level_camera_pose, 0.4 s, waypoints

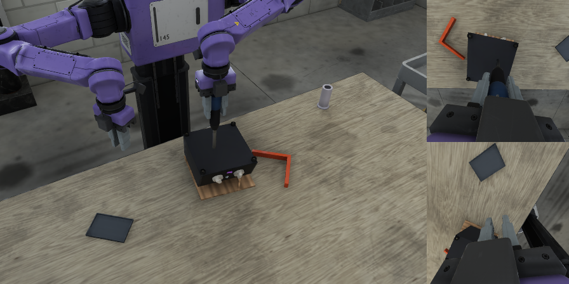R -240 687 735, 1 100 1, -86 0 51, 20. L 10 635 806, 0 100 -1, -94 0 -33, 34. Base. Camera 919, 1 68 73, 100 -1 0
R440672434501600501414500551020 L502659452500600499406500467034 B500500500

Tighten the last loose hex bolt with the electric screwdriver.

L513658475500600500406500467000
